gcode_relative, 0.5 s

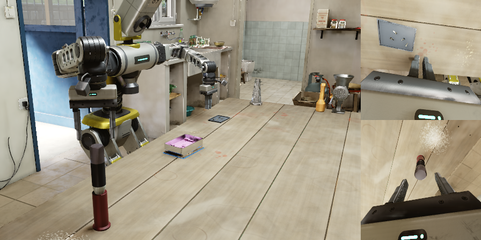R 397 -653 265, 0 0 -100, -78 -62 0, 70. L 274 375 88, 1 0 -100, -12 -99 0, 11. Base. Camera 967 -1302 553, -44 85 -29, 89 46 1

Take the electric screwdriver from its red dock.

T2 G91 G1 X-12.1 Y77.1 Z-27.0 A0.6 B0.4 C0.7 S8.7
